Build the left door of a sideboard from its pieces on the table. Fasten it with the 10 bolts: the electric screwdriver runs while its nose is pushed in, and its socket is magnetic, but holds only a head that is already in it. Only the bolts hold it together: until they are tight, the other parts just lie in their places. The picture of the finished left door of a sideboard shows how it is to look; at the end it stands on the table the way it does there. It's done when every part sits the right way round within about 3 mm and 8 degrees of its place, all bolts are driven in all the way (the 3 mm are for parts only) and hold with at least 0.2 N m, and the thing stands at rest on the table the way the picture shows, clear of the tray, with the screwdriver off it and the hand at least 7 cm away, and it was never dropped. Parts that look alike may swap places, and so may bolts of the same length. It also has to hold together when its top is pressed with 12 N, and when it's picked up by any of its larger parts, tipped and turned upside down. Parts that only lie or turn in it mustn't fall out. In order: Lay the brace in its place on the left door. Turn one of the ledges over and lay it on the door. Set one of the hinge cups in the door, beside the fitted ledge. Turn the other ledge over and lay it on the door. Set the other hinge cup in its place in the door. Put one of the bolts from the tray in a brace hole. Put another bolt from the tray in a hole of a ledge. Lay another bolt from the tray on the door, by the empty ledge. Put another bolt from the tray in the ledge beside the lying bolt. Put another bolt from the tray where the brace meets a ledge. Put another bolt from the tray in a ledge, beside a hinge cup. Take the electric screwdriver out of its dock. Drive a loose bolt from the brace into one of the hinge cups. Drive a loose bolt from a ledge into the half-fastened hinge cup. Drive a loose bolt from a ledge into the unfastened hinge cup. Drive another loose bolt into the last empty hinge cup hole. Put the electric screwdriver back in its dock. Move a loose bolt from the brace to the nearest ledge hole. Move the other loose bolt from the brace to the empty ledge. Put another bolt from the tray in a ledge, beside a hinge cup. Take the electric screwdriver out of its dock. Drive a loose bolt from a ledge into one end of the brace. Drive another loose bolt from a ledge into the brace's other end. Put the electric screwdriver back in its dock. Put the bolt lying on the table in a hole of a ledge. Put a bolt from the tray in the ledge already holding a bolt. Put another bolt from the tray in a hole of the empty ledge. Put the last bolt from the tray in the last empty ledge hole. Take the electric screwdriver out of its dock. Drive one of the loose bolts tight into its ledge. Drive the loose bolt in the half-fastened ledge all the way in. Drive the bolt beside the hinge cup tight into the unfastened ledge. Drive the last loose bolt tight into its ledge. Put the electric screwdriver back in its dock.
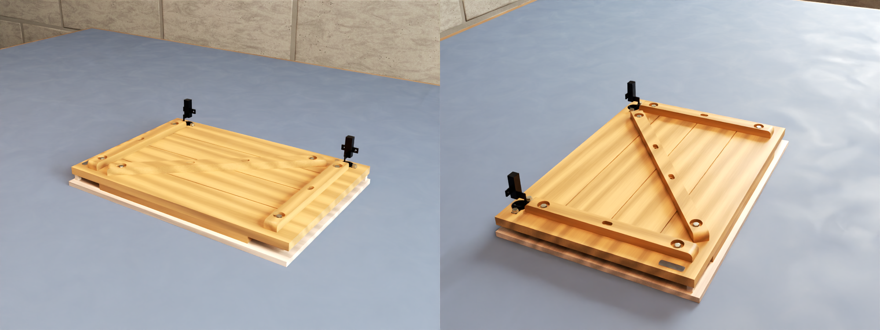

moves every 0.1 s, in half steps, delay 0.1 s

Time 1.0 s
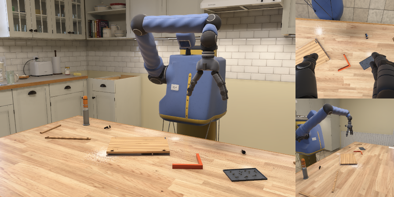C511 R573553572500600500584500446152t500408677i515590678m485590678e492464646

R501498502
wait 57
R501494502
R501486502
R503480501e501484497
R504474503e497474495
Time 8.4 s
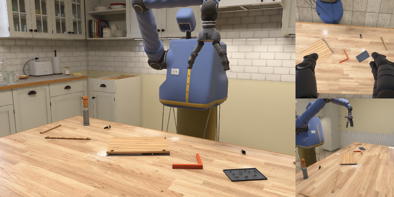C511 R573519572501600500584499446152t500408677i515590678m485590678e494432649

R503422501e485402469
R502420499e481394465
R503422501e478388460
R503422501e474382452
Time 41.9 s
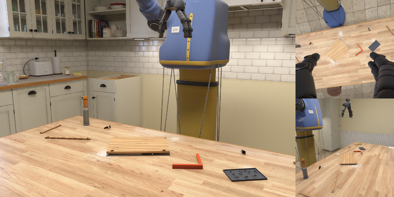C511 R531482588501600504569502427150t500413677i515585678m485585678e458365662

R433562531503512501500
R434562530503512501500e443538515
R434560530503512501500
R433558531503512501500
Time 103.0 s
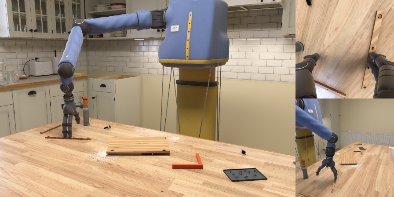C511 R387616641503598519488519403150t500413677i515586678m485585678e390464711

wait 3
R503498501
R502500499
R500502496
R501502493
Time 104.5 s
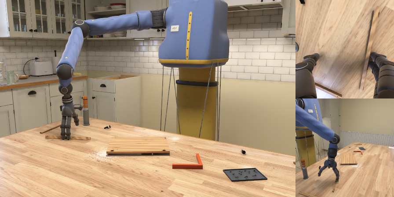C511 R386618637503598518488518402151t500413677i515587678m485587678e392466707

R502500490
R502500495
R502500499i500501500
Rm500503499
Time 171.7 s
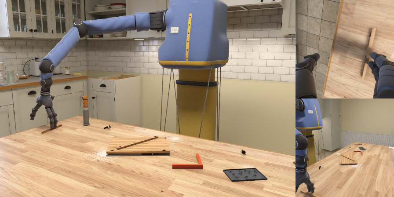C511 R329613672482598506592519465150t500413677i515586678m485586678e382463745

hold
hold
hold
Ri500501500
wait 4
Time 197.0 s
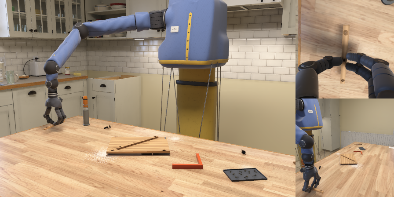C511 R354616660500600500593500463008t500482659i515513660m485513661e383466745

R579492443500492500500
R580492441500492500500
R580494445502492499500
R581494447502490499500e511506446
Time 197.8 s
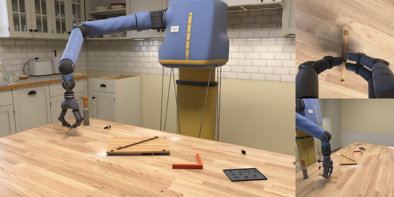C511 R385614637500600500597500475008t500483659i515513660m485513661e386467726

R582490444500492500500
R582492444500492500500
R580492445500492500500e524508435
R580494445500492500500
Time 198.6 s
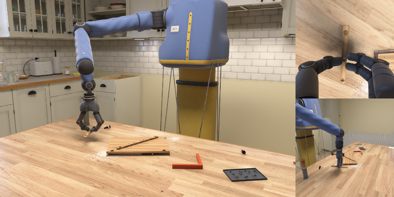C511 R420612612500600501599500487008t500483659i515513660m485513661e395470699

R582492444500492500500
R582492444500492500500e540508431
R581490443498492501500
R575492448498492501500
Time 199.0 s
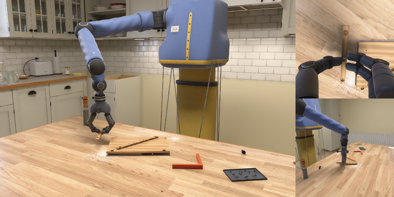C511 R439611598500600501600500495008t500483659i515513660m485513661e403470684

R567496456500492500500
R548502470500494500500
R532504480e524506471
R522508487
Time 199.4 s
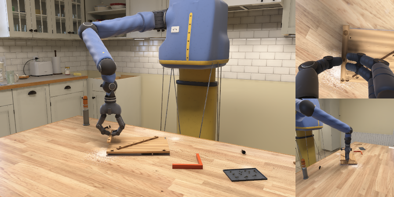C511 R453611588500600501600500500008t500483659i515513660m485513661e411472673

R520512490
R514522497
R506522499
R503512501
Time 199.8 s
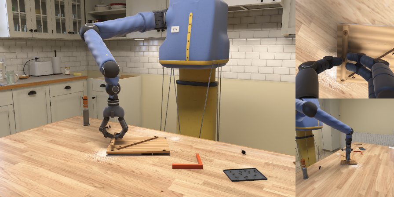C511 R456614586500600500600500500008t500483659i515513660m485513661e415474670

hold
hold
hold
hold
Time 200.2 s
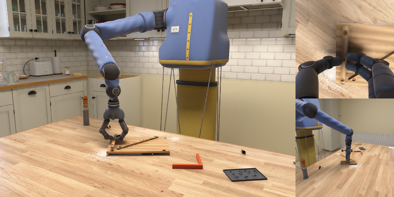C511 R456616586500600500600500500008t500483659i515513660m485513661e415476670

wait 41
R503502501498498501500
R503506501496498502500
R503506501496498502500
hold
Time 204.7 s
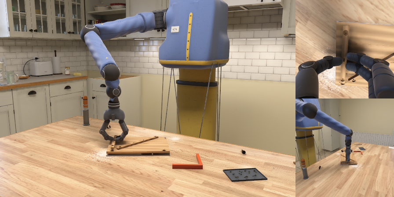C511 R456617586499600499600501501008t500483659i515513660m485513661e415476670

R504498498498500501500
hold
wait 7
R501498502
R500500500
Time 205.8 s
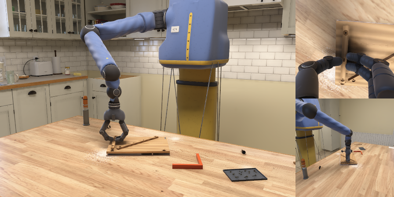C511 R457618585499600498600501502008t500483659i515513660m485513661e414477671

R502502499
R503502501
R503500501
R503500501
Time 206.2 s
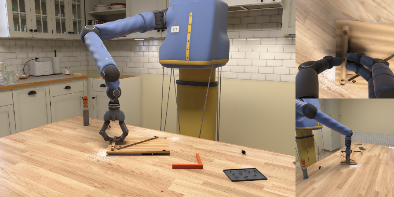C511 R456619585499600498600501502008t500483659i515513660m485513661e415477671

R503502501
R503498501
hold
hold
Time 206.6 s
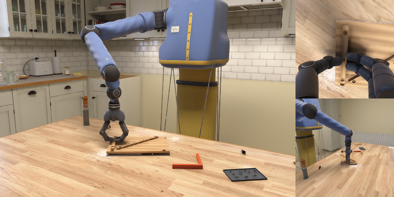C511 R456619585499600498600501502008t500483659i515513660m485513661e415477671

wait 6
Rt500503499i500498499m500497499
Rt500501500i500499500m500499500
Rt500499500i500501500m500501500
Rt500497500i500503500m500503500
Rt500495500i500505500m500505500
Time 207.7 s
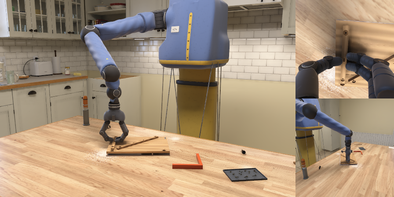C511 R456619585499600498600501502008t500483659i515513660m485513661e415477671

Rt500491500i500510500m500511500
Rt500494499
hold
Rm500502499
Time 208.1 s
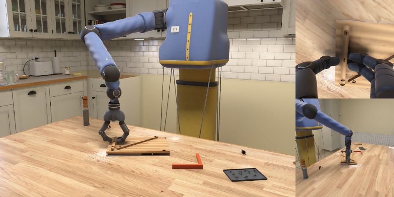C511 R456619585499600498600501502025t500475659i515522660m485522661e415477671

hold
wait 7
R503494501
R503484501
R500472500502500499500
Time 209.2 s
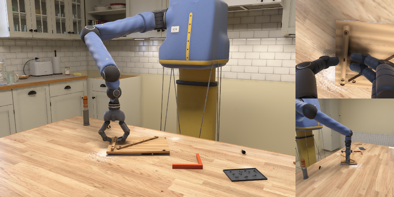C511 R456619585499600498600501502027t500474658i515524660m485524660e415477671

R503458501
R505448502504500500500
R504452503
R503462501
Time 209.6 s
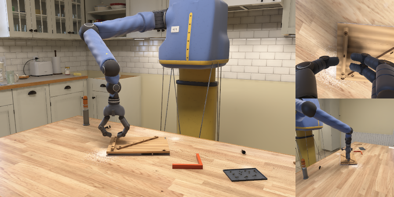C511 R457610586499600499600501502027t500474658i515524660m485524660e413473671

R503478501502500499500
hold
hold
hold
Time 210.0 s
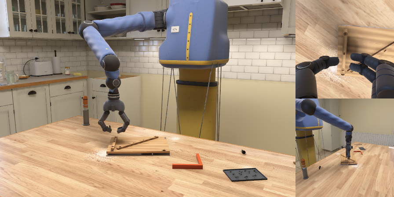C511 R457605586500600500600500502027t500474658i515524660m485524660e413470671

hold
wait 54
R501494502t500502500
R502480504t500504499i500498499m500498499
R499470507500502500500t500506498i500496499m500496499
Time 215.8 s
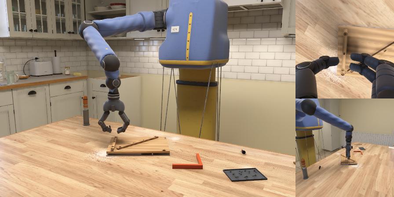C511 R457605586500600500600500502027t500474658i515524660m485524660e413470671

R494474521500506500500t500507497i500495498m500495498
R490486538500514500500t500505498i500496499m500496499e478494528
R486494549500532500500t500496502i500502501m500502501
R483500557500550500500
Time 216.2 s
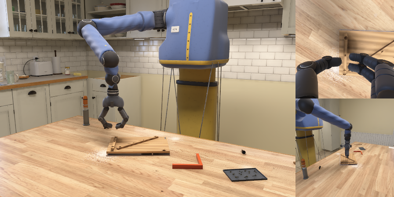C511 R455601590500600500600500496016t500481656i515520658m485520658e409467676

R479508570502560499500
R472514580502562499500e462524572
R472518587500562500500
R472518589500562500500
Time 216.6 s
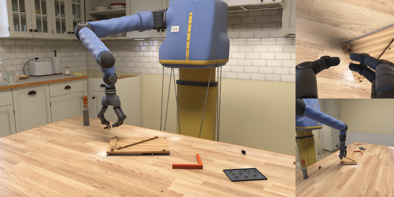C511 R449603606500600501589500455024t500476658i515522660m485522660e401471690

R474518593500562500500
R477514589500562500500e468518585
R477512589502562499500
R473510591502562499500
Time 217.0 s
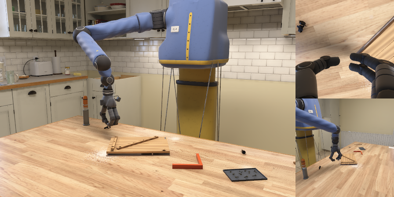C511 R443607626500600500558500419024t500476658i515522660m485522660e393476709

R469506591500560500500
R465506588500560500500e479502595
R468510589502562499500
R472514583502562499500
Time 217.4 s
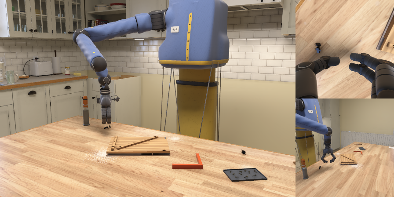C511 R437609643500600500520500402024t500476658i515522660m485522660e387478730

R480514577500560500500
R483510566500554500500e492502571
R487508551500544500500
R489504537500532500500
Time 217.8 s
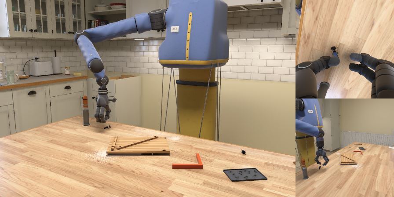C511 R431612661501600500474500403024t500476658i515522660m485522660e385479748

R492504529500516500500
R494506525
R499514516
R502518508
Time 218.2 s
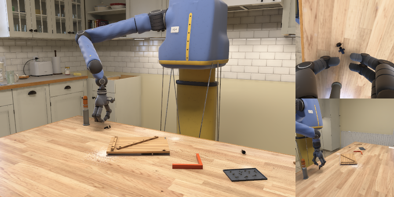C511 R428614669501600500455500410024t500476658i515522660m485522660e385479755

R502510504
R503500501
hold
hold
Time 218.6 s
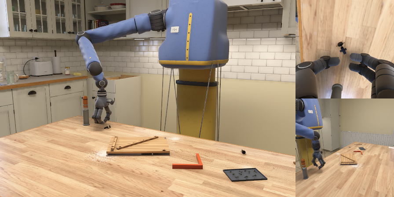C511 R428617671501600500456500410024t500476658i515522660m485522660e385480756

hold
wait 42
R503502501
R504514500
R504524498501502502500
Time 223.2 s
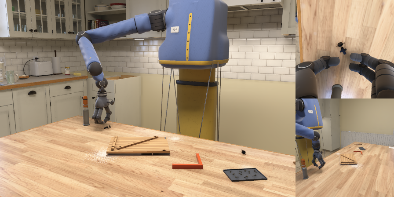C511 R428618671501600500456500410024t500476658i515522660m485522660e385481756

R504524498
R504518500500500500500e502506495
R503516501
R500512500
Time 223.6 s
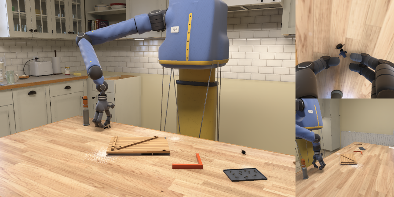C511 R429623670501600500455501411024t500476658i515522660m485522660e386483753

R501506502
hold
hold
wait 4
R503500501
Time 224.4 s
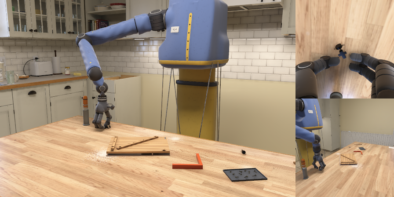C511 R428625670500600500455500411024t500476658i515522660m485522660e386484753

R503502501
R503502501
R503502501
hold
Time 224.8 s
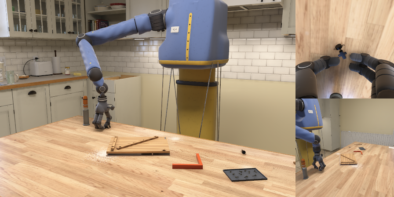C511 R428626670500600500455500411024t500476658i515522660m485522660e386484753

R503500501
R503500501
R503502501
hold
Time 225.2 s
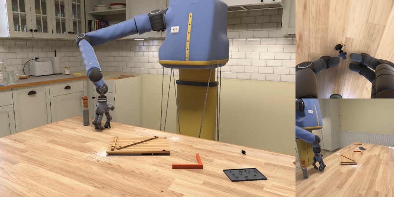C511 R428627670500600500455500411024t500476658i515522660m485522660e386485753

R503496501
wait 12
R502492499
R502490499
R503492501
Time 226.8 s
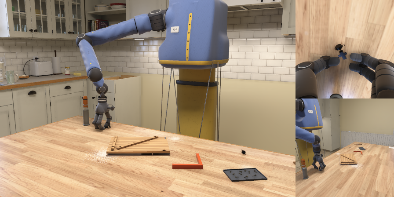C511 R428626670500600500455500411024t500476658i515522660m485523660e386485753

hold
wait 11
Rt500506500i500496500m500496500
hold
Ri500495500m500495500
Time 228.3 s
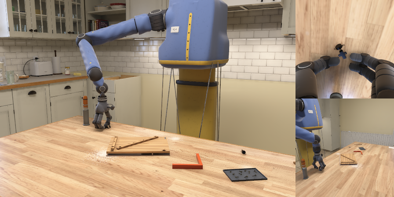C511 R428626670500600500455500411023t500477659i515522660m485522660e386484753

Rt500503500i500495500m500495500
Rt500503500i500496500m500496500
Ri500495500m500495500
Rt500503500i500495500m500495500
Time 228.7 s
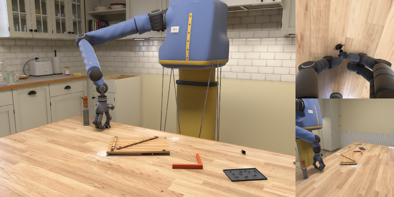C511 R428626670500600500455500411011t500482659i515516660m485516660e386484753

Rt500504500
Rt500504500i500495500m500495500
Rt500504500i500495500m500495500
Rt500499499i500500501m500499500
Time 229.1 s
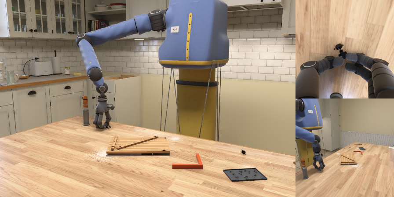C511 R428626670500600500455500411002t500487659i515511660m485511660e386484753

Rt500501498i500499498
Rt500503497i500498498m500500499
hold
Ri500497499m500498499
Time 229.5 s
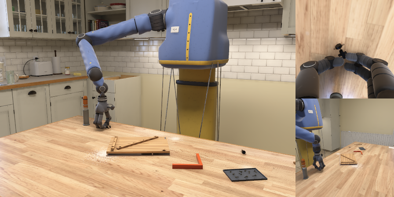C511 R428626670501600500455500411001t500487658i515511660m485509660e386484753

Rt500503499
Ri500496498
Ri500496498
R504488500t500502499m500501500
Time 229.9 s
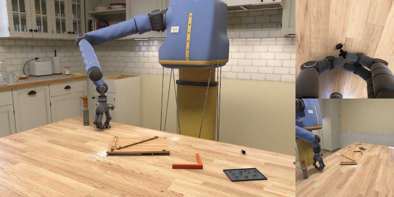C511 R428626670501600500455500411000t500487658i515512661m485508659e386484753

R507476501t500501500i500497499
R512470501m500501501
R513468498i500498499
R514470497m500501501
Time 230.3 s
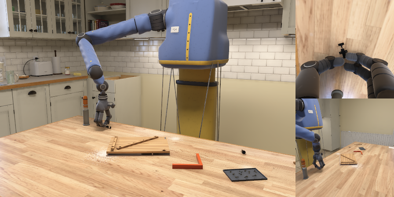C511 R430622671500600500455500411000t500487659i515511660m485508659e386483754

R516472501
R519476502
R521480501
R514488502t500501499
